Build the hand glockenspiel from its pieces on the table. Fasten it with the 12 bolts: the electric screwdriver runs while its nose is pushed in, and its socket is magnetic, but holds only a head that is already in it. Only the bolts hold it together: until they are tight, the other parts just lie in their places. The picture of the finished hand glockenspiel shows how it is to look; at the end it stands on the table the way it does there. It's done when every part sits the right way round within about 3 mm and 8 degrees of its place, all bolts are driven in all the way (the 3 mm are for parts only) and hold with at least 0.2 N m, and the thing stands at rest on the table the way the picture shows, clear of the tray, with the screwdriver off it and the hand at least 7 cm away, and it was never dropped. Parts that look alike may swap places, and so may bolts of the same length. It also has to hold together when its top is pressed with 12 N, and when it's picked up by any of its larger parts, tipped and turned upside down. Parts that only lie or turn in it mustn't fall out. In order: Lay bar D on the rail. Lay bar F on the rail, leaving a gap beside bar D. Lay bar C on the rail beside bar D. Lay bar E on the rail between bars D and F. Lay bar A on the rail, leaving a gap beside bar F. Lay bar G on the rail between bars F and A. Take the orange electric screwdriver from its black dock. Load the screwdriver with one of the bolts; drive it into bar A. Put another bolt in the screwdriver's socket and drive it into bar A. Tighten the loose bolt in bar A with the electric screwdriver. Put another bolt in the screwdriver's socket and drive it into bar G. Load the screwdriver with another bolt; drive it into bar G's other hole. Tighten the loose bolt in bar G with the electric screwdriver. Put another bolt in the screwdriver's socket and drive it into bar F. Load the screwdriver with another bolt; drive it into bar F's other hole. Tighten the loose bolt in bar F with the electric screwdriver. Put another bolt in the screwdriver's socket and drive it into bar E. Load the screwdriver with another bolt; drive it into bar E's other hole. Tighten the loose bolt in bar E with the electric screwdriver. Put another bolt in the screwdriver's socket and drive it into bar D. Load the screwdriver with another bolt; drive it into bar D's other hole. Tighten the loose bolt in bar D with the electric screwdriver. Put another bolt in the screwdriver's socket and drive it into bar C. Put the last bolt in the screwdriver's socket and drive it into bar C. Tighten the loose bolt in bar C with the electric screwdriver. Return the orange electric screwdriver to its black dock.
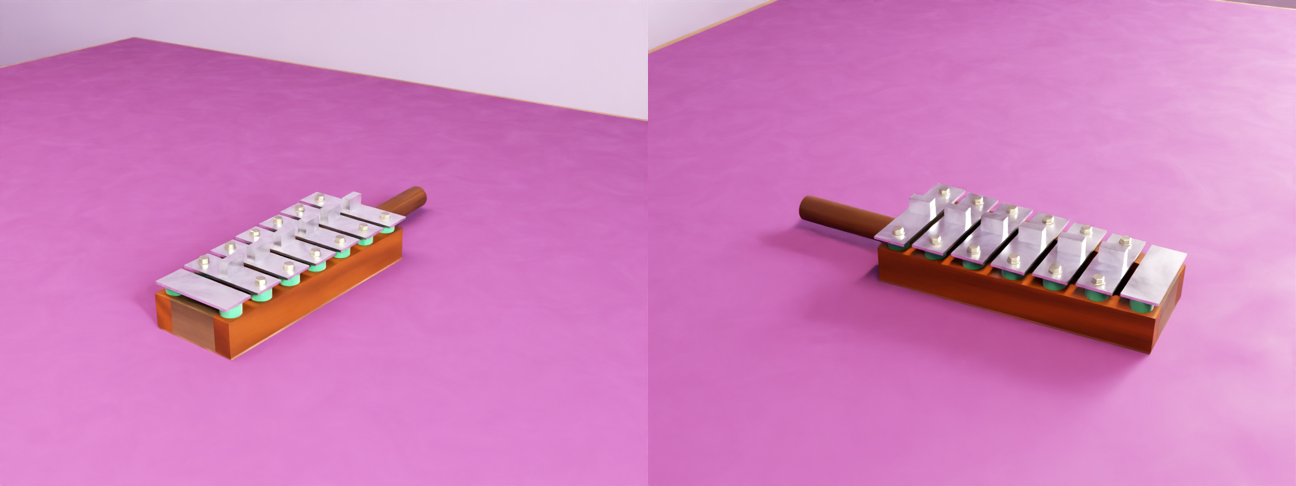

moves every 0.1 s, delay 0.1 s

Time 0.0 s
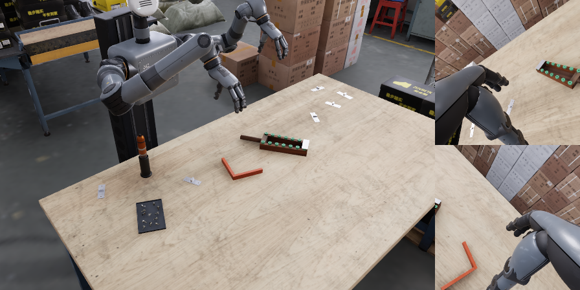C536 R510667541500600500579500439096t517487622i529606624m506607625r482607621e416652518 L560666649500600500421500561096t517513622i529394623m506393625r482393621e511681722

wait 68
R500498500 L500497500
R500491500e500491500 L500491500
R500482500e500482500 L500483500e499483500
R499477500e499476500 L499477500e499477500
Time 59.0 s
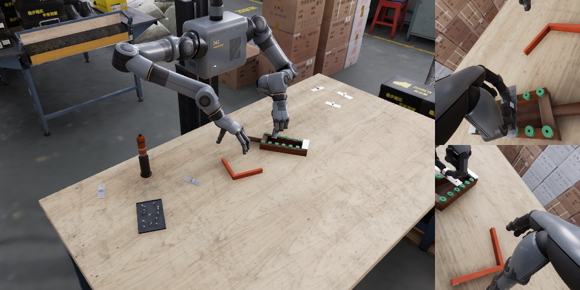C536 R514717542500600500594500466096t517487622i529606623m506607625r482607621e411642580 L564732584500600501489499599000t517464607i525445609m506456565r487458558e589710690

L500501501
hold
hold
hold
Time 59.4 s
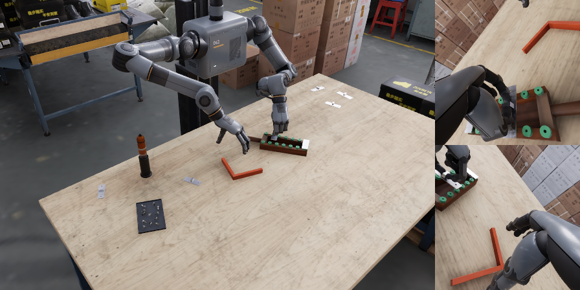C536 R514716542500600500594500466096t517487622i529606623m506607625r482607621e411642580 L564733584500600501489500599000t517464607i525445609m506456565r487458558e589710691

L500500500
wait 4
Lt502497499
hold
hold
Lt501497499
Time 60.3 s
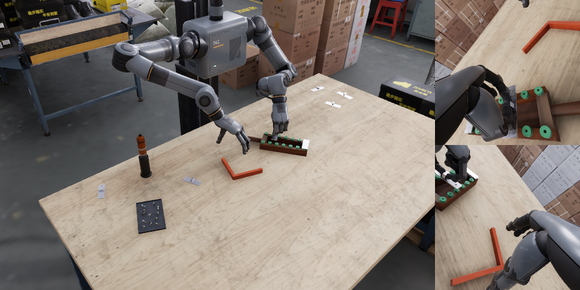C536 R514716542500600500594500466096t517487622i529606623m506607625r482607621e411642580 L564733584500600501489500599000t518464607i525445609m506456565r487458558e589710691

hold
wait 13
Lt500497499
hold
hold
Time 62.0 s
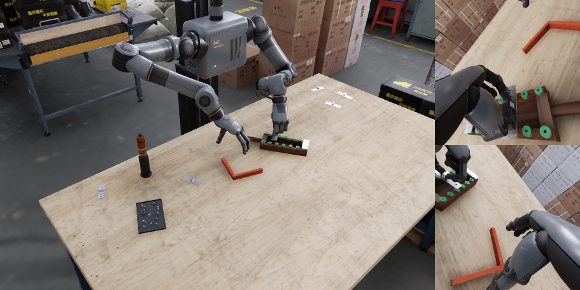C536 R514716542500600500594500466096t517487622i529606623m506607625r482607621e411642580 L564733584500600501489500599000t517464607i525445609m506456565r487458558e589710691

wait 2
Lt501498499
L496502501500501500500
L491505502i500503498m500500501r500500501
L490508502499501500500
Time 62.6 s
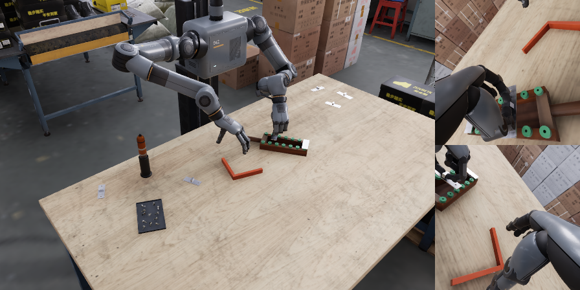C536 R514716542500600500594500466096t517487622i529606623m506607625r482607621e411642580 L563734584500600501490499599000t517464607i525445609m506456565r487458558e588710691

L492511502
L496511501t501498500m500500501r500500501
L499509500m500500502
L500506500500501500500r500501501
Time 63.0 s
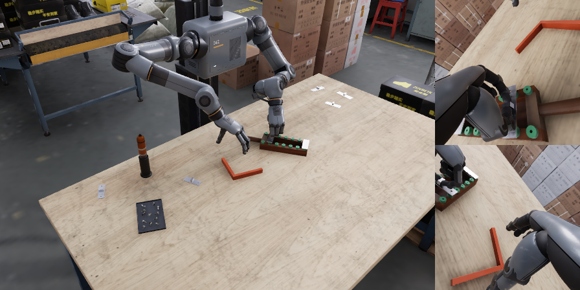C536 R514716542500600500594500466096t517487622i529606623m506607625r482607621e411642580 L560738585500600500490500600000t517465608i525445609m506456567r487458559e587712692

L500504500500503500500
L500502500500505501500i500502499r500500501
L500501500500507500500r500500501
L500500500500508500500
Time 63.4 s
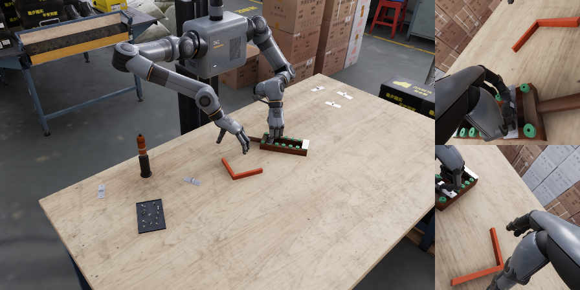C536 R514716542500600500594500466096t517487622i529606623m506607625r482607621e411642580 L560740585500600500496500600000t517465608i525445609m506456568r487459560e588711693

L500500500500508500500
L500500500500506500500i500502499
L500500500500505500500
Lt500498499m500500501
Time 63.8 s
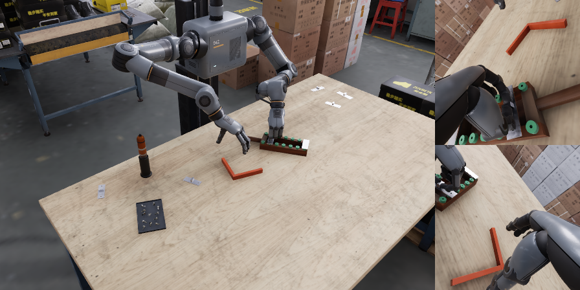C536 R514716542500600500594500466096t517487622i529606623m506607625r482607621e411642580 L560740585500600500506500600000t518464608i525446608m506456568r487459561e590709693

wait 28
Lt500499500i500501500
Lt500501500i500499500
Lt500502500i500498500
Lt500503500i500497500
Lt500504500i501494500m500500502r500500502
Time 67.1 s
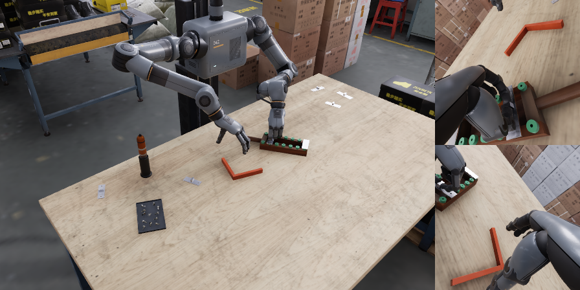C536 R514716542500600500594500466096t517487622i529606623m506607625r482607621e411642580 L560740585500600500508500600000t517466608i525444608m506456569r487459561e590709693

Lm500500504r500501504
Lm500500504r500501504
Li500498501m500500503r500501503
Lm500500502r500500502
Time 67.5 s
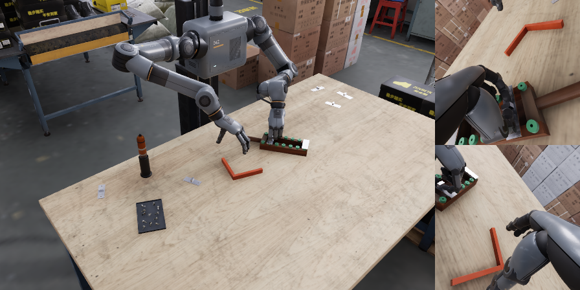C536 R514716542500600500594500466096t517487622i529606623m506607625r482607621e411642580 L560740585500600500508500600005t517469608i525439609m506456574r487460566e590709693

hold
Lm500500501r500500501
hold
L500495500
L500490500
L502486500
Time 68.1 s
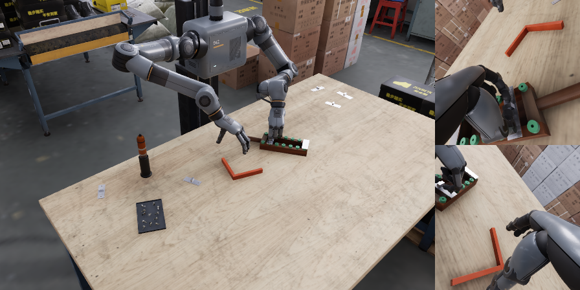C536 R514716542500600500594500466096t517487622i529606623m506607625r482607621e411642580 L560738585500600500508500600005t517469608i525439609m506456575r487460566e590709692

L504484500
L508481500
L510479499
L510482499
